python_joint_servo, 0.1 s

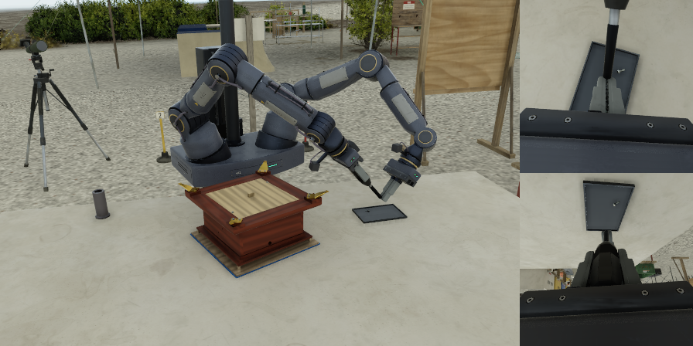R joints -20 60 11 79 14 30 108, 523 177 154, 7 65 -76, -99 10 0, 31. L joints 26 56 1 70 17 66 52, 533 272 59, -5 -64 -76, -100 9 0, 1. Torso joints 514. Base. Camera 1470 -656 659, -83 42 -37, 47 88 -3
right.servo_j([-0.350, 1.050, 0.194, 1.371, 0.250, 0.530, 1.886])
right.gripper.move(0.031)
left.servo_j([0.450, 0.977, 0.022, 1.230, 0.294, 1.149, 0.905])
left.gripper.move(0.001)
torso.move(0.514)
base.move(0.000, 0.000, 0.000)

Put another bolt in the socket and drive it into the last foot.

right.servo_j([-0.298, 1.062, 0.272, 1.371, 0.143, 0.520, 1.617])
right.gripper.move(0.021)
left.servo_j([0.450, 0.977, 0.022, 1.230, 0.295, 1.151, 0.904])
left.gripper.move(0.002)
